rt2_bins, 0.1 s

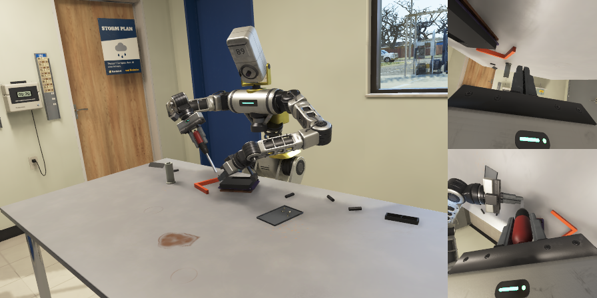R 481 44 248, -4 50 -87, 46 -76 -46, 30. L 469 137 105, 7 -78 -62, 100 8 1, 2. Base. Camera 1415 1137 549, -68 -70 -23, -70 71 -9

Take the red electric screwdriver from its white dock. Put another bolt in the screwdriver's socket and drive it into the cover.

0 126 130 127 125 128 128 208 128 128 128 128 128 128 254 128 128 128
